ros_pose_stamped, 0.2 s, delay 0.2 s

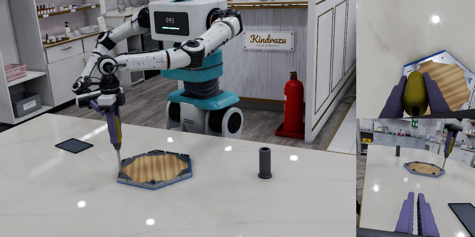R 361 -260 93, 17 96 -23, 98 -17 0, 8. L 619 170 154, 0 0 -100, -84 -54 0, 34. Base. Camera 1464 1359 721, -66 -68 -34, -70 71 -7
right_pose: {position: {x: 0.3612, y: -0.2604, z: 0.0929}, orientation: {x: -0.601, y: -0.505, z: -0.476, w: 0.398}}
right_gripper: {position: 0.0079}
left_pose: {position: {x: 0.6191, y: 0.1703, z: 0.1543}, orientation: {x: -0.877, y: 0.480, z: 0.000, w: 0.000}}
left_gripper: {position: 0.0337}
base: {forward: 0.0000, left: 0.0000, turn_left: 0.000}

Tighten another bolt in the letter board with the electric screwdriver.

right_pose: {position: {x: 0.3612, y: -0.2602, z: 0.0929}, orientation: {x: -0.601, y: -0.505, z: -0.475, w: 0.397}}
right_gripper: {position: 0.0089}
left_pose: {position: {x: 0.6190, y: 0.1702, z: 0.1555}, orientation: {x: -0.877, y: 0.480, z: -0.001, w: 0.001}}
left_gripper: {position: 0.0239}
base: {forward: 0.0001, left: 0.0000, turn_left: 0.000}
